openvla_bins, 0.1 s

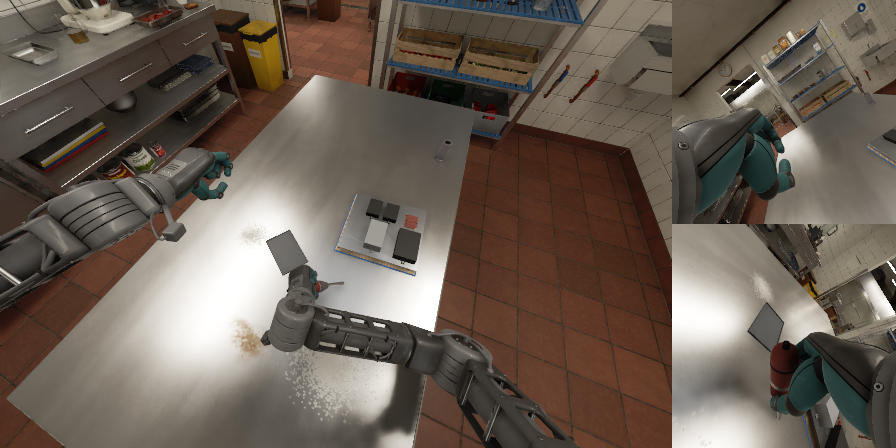R -67 178 637, 35 36 87, -37 -79 48, 29, tips 15 22 124, 23 67 125, 7 67 125, -10 43 56. L -239 -96 495, 18 5 98, -30 96 0, 4, tips 18 -33 107, 18 -61 108, 6 -43 74, -10 -40 66. Base. Head 0 58. Camera 1480, 0 -52 -85

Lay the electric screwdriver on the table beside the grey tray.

127 129 129 125 126 129 37 128 128 128 128 128 128 128 128 128 128 128 128 128 128 128 128 128 128 10 128 128 128 128 128 128 128 128 128 128 128 128 128 128 128 128 128
